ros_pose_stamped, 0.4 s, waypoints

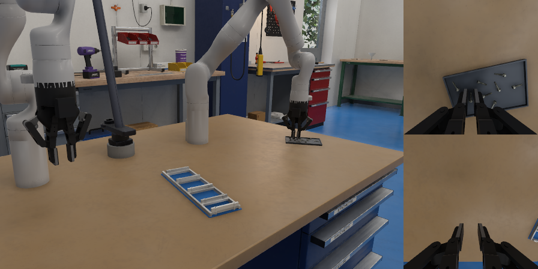R 400 -350 186, 0 0 -100, 0 100 0, 26. L 325 666 33, 0 0 -100, 92 38 0, 10. Camera 1093 -584 408, -71 65 -26, 67 74 1
right_pose: {position: {x: 0.3995, y: -0.3497, z: 0.1859}, orientation: {x: 0.000, y: -1.000, z: -0.001, w: 0.000}}
right_gripper: {position: 0.0260}
left_pose: {position: {x: 0.3249, y: 0.6656, z: 0.0327}, orientation: {x: -0.555, y: -0.832, z: -0.001, w: 0.001}}
left_gripper: {position: 0.0100}

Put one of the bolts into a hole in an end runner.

left_pose: {position: {x: 0.3253, y: 0.6657, z: 0.0282}, orientation: {x: -0.555, y: -0.832, z: -0.001, w: 0.000}}
